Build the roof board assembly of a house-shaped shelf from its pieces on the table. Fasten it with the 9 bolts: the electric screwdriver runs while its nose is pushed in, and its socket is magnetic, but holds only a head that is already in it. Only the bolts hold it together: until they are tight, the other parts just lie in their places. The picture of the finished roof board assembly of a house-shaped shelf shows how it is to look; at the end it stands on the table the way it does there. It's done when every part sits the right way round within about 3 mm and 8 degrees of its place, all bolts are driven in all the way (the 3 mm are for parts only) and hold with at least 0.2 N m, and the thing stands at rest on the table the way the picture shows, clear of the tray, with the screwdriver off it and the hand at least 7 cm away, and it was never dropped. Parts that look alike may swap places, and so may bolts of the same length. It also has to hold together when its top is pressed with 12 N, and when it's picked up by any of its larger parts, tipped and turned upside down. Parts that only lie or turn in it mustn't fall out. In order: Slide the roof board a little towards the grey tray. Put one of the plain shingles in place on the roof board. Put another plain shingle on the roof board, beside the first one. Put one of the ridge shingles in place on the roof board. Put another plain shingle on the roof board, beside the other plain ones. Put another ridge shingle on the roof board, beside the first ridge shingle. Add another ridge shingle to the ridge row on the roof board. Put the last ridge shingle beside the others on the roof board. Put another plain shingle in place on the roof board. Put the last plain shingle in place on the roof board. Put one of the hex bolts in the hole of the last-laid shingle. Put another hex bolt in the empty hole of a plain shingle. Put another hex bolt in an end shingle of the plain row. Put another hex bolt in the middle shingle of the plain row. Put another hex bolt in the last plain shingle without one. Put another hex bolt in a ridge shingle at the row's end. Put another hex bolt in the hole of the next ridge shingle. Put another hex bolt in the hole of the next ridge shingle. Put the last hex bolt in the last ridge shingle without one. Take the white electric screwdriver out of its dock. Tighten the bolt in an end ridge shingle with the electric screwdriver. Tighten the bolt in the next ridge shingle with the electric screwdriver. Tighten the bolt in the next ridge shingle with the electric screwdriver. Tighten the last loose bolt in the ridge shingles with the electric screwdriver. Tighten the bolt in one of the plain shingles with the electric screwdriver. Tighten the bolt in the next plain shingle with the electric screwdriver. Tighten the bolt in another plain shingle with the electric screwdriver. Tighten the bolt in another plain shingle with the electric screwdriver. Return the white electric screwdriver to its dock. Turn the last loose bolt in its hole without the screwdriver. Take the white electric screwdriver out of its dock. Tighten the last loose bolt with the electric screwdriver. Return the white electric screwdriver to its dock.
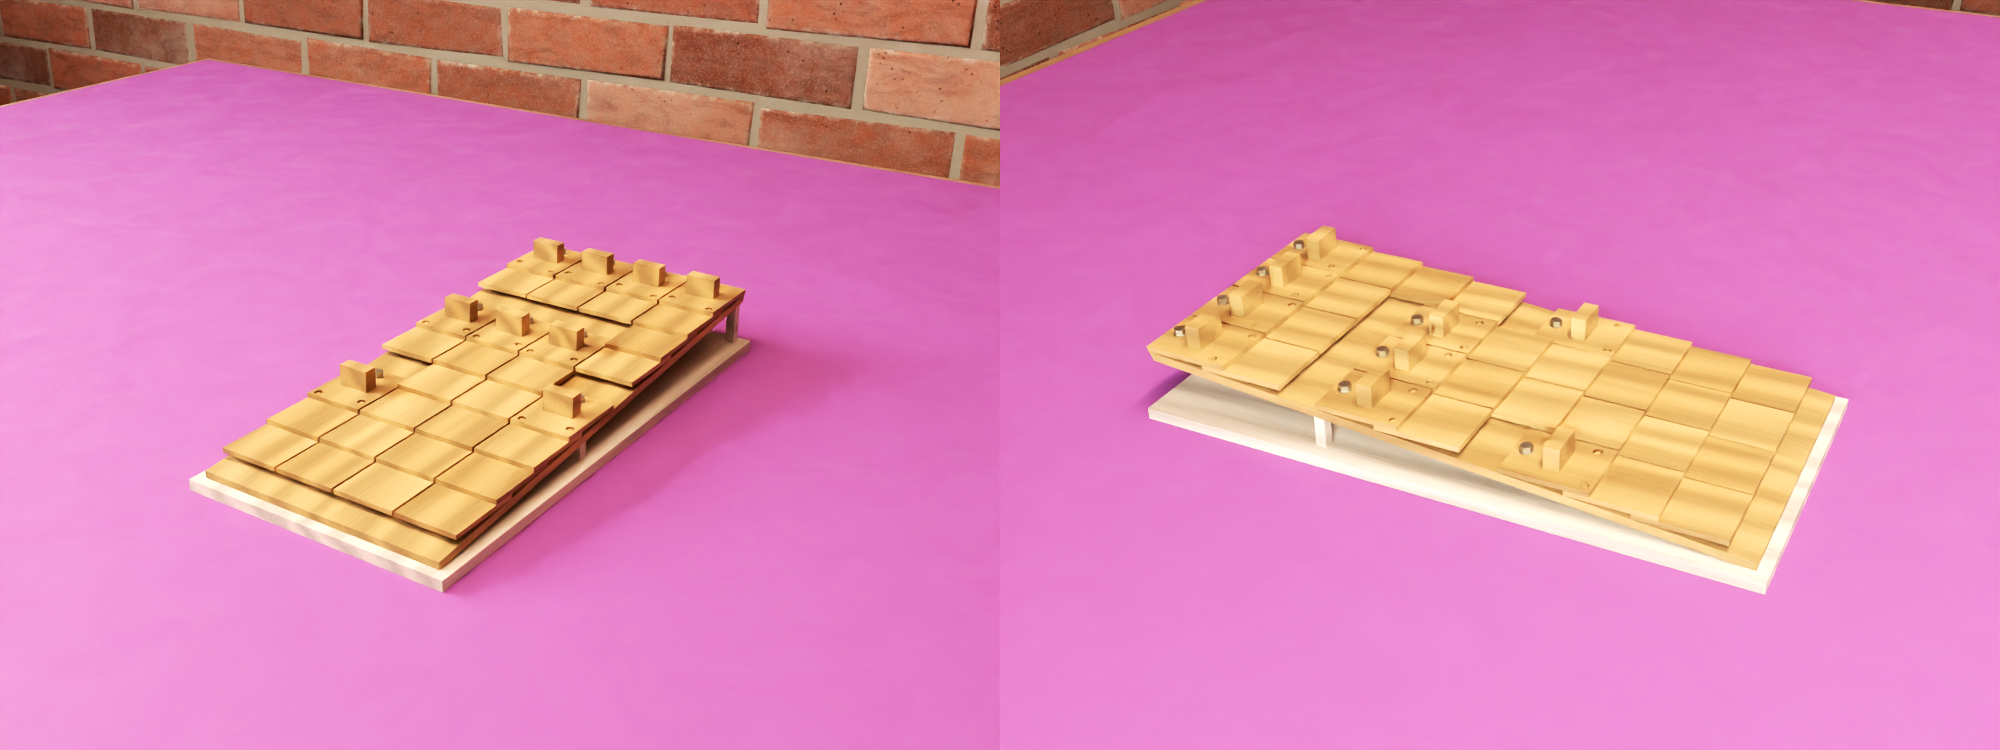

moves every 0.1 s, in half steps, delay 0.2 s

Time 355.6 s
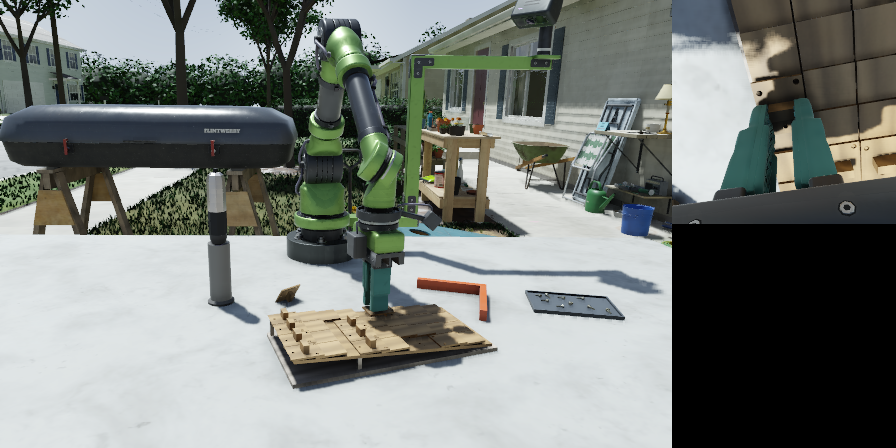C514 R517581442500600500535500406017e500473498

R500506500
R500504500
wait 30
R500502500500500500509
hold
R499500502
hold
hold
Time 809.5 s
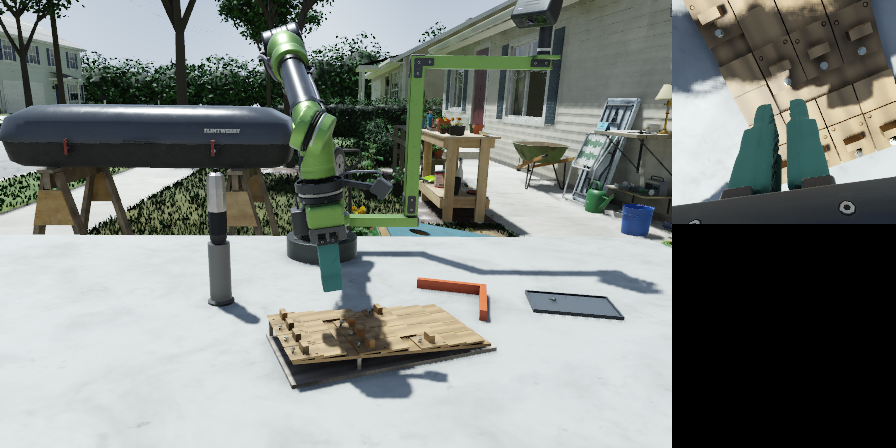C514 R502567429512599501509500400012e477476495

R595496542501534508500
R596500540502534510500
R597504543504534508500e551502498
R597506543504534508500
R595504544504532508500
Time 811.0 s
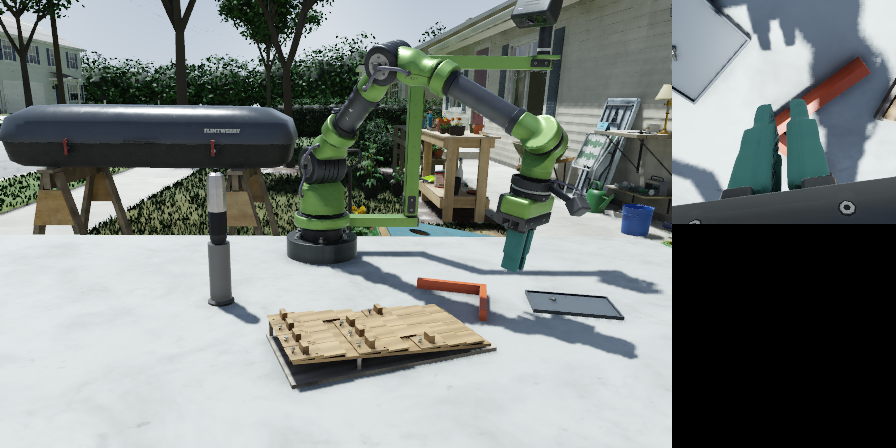C514 R581571464490599511426500433012e526484497

R565538527504518501500e572552538
R539544516502510501500e548542524
R518542507
R506530502
R500514500
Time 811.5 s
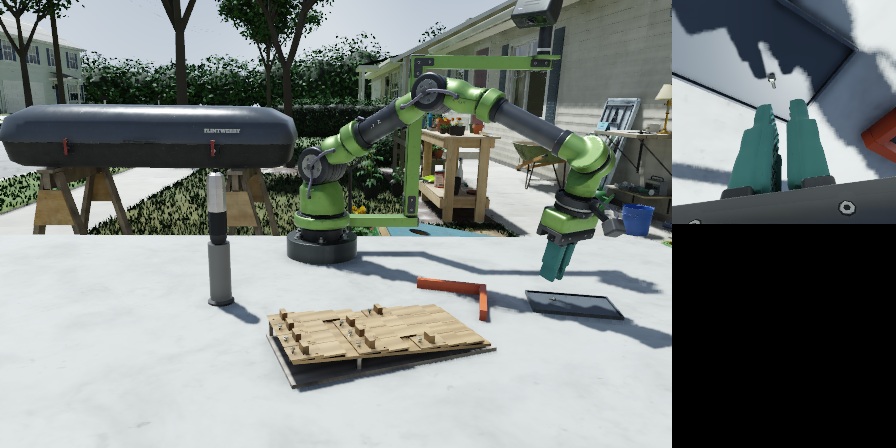C514 R600579472489598518414499450012e549497507

R498504499
hold
hold
hold
hold
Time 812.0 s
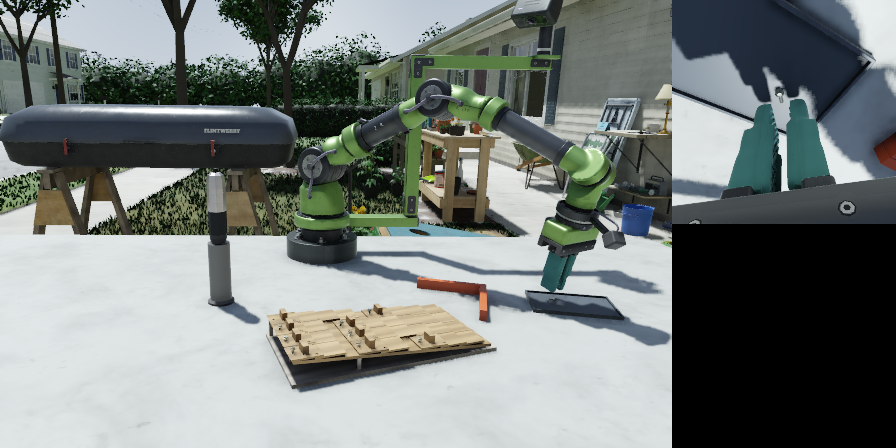C514 R601583473489598518414500450012e550499507

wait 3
R500500500500502500500
hold
hold
R499504502e505502507
R500514503500498500500
R501522506
R499520504
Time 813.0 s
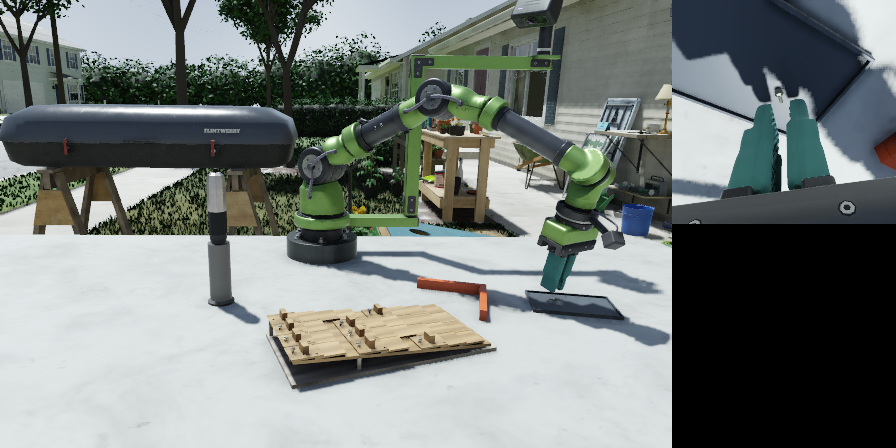C514 R601583473489598518413500451012e550499508

R500514503
R500514500
R500512500
hold
hold
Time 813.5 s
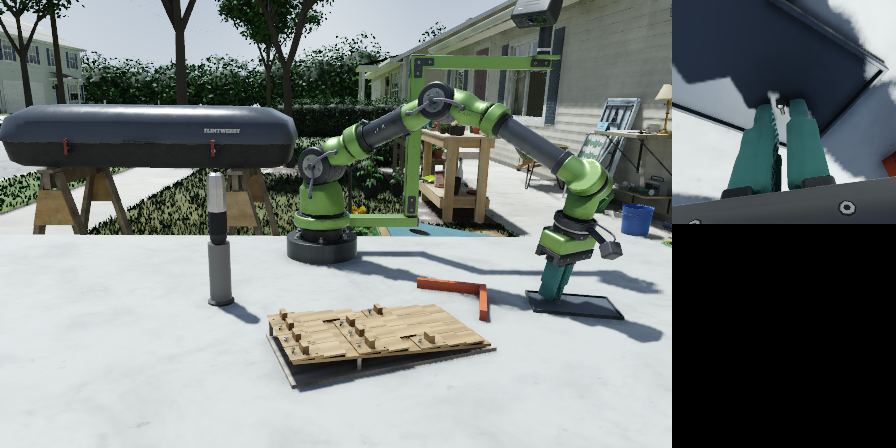C514 R601588473489598518414500450012e551501508

R500502500500500500496
hold
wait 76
R500496500
R500484500
R501472498500494500500
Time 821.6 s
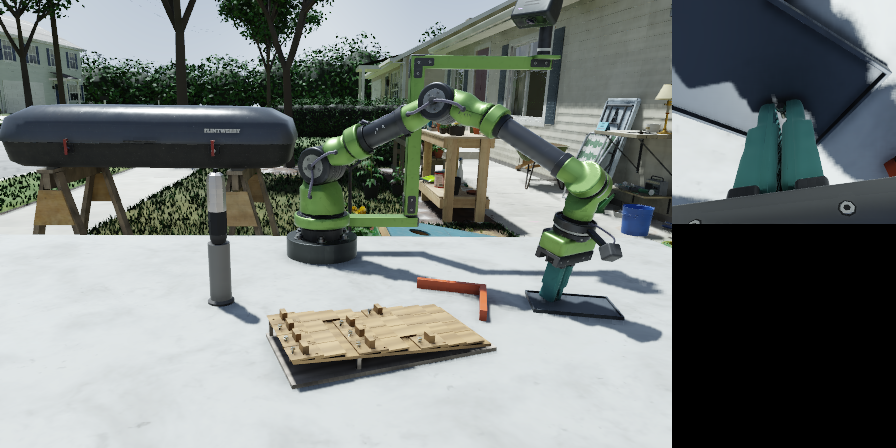C514 R601589473490598518414500450007e551501508

R501468496500482500500
R501476493500468500500
R501490493500454500500e498506490
R501500493500444500500
R502500491500438500500e497510487
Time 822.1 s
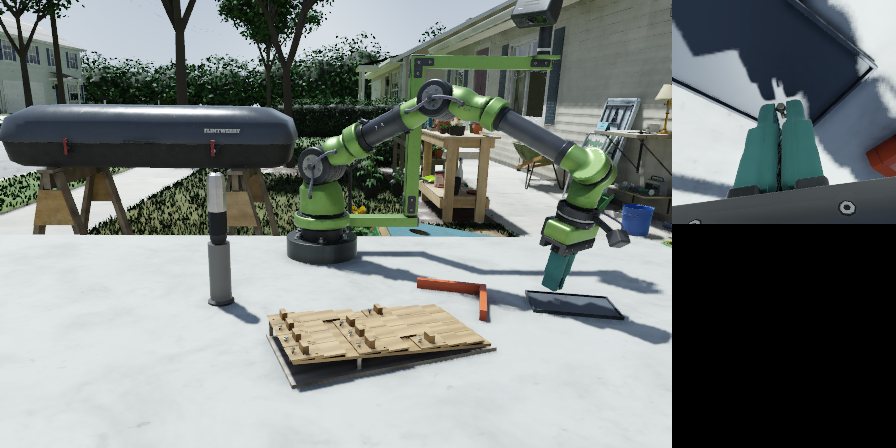C514 R601582472487598516421500439007e551499508

R504500493500436500500
R505500491500436500500e498506490
R505500491500436500500
R504500488500436500500e496502492
R508500491500436500500
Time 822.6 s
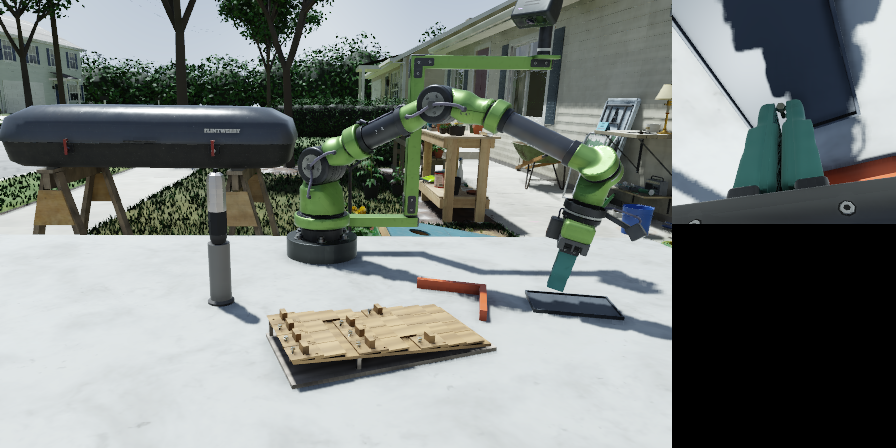C514 R602582471480598507467500406007e550501505

R507500488500436500500
R509500489500436500500
R509502489500436500500
R509502489500436500500
R507500488500436500500
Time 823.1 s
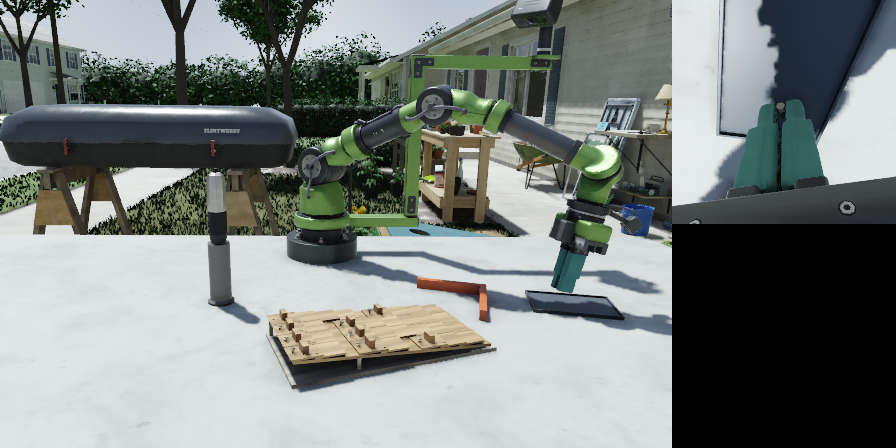C514 R604582467480598494526500404007e550501505

R510498488500438500500
R512500489500436500500
R512500492500436500500
R511500493500436500500
R512500492500436500500
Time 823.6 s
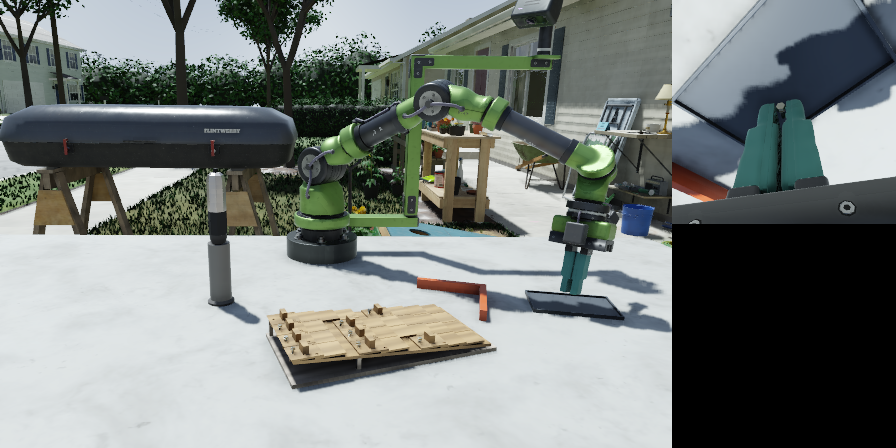C514 R606582465486598485572500431007e548499504

R513500493500436500500
R513500493500436500500
R512500494500436500500
R512500494500438500500
R514498496501436498500
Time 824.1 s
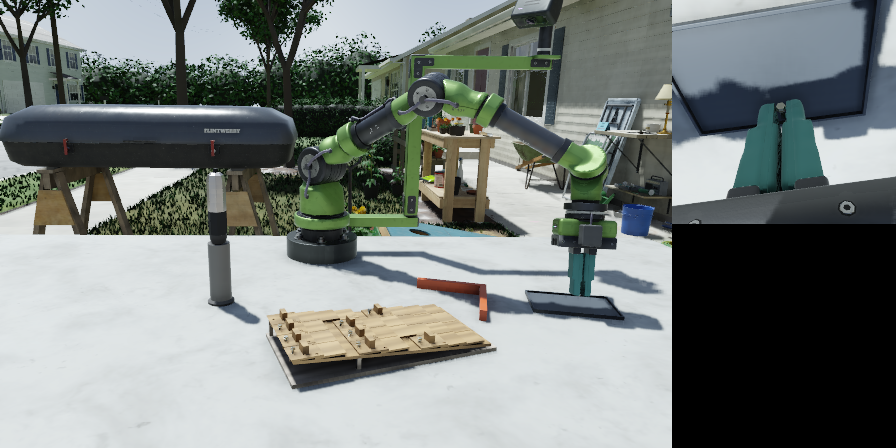C514 R610583462498598479600500491007e545496502

R513498497501436498500
R513498497500436500500
R511500499500436500500
R511500499500436500500
R510500500500436500500
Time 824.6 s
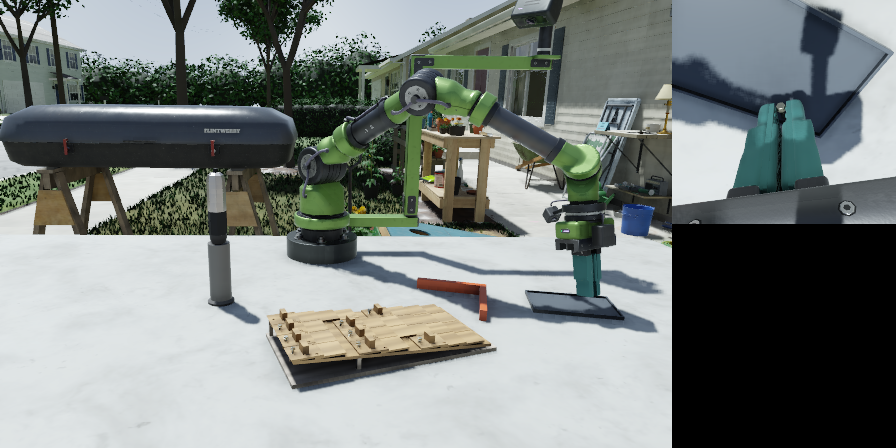C514 R613582461510598482587500549007e540496498

R510500500500436500500
R508500499500436500500
R510500498500436500500
R508502499500436500500
R508500499500436500500
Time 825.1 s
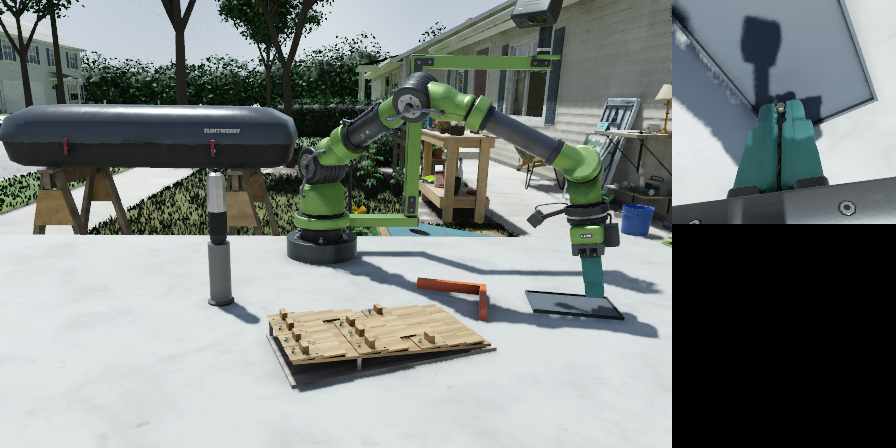C514 R616582461519598491544500590007e537498492

R506502499500442500500
R504506501500448500500
R504512501500460500500
R502522501
R502526501
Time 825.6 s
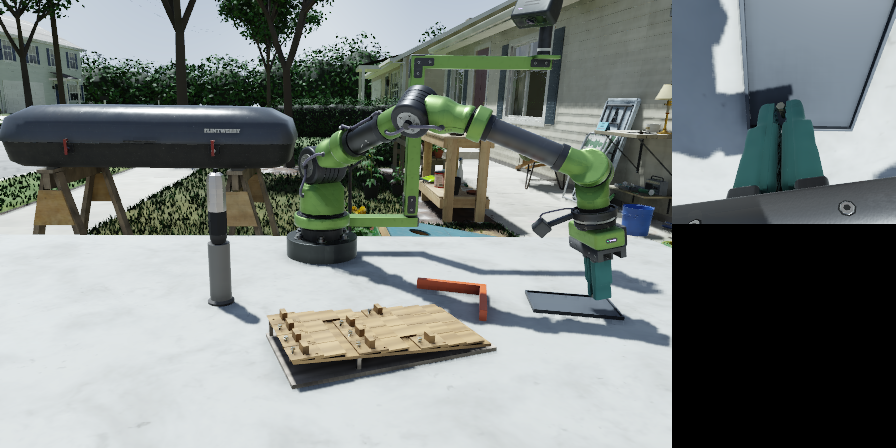C514 R618583461520598502490500599007e536505487

R500524500500500500500e499514492
R500516500
hold
hold
hold
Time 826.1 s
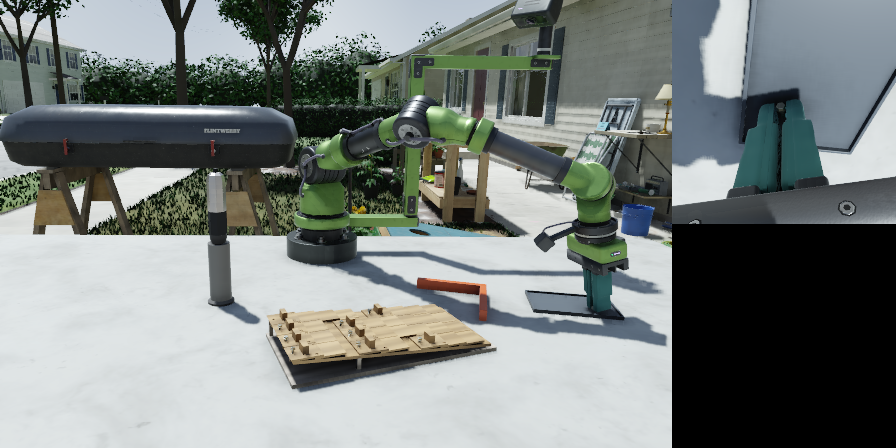C514 R618588461520598504481500598007e537509485

hold
R500500500500500500505
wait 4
R500494500500500497500
R500488500501500493500
R501486498504498483500
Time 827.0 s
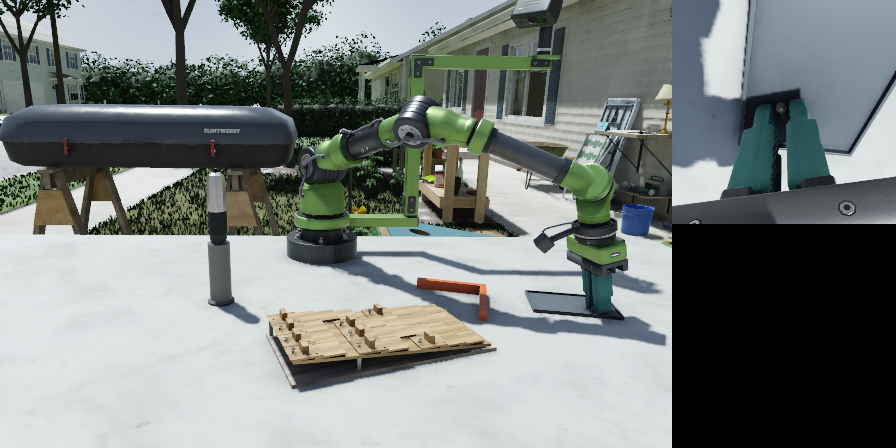C514 R618589461520598504481500598012e537509485

R500492500507498469500
R500494500509498458500
R500494500509498451500
R500494500510498449500
R499494502511498452500
